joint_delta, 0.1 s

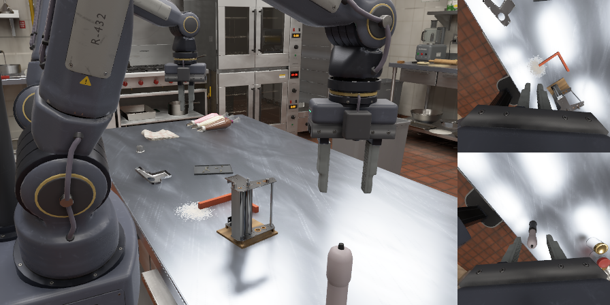R joints 4 14 -6 97 -20 66 -62, 429 -330 313, 0 0 -100, 87 -50 0, 52. L joints -10 16 -23 96 -15 66 54, 434 330 315, 0 0 -100, 87 -50 -1, 13. Torso joints 565. Base. Camera 36 -744 529, 42 86 -30, 90 -45 0

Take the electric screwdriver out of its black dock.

R500499499500500500501500 L500500500500500501500500
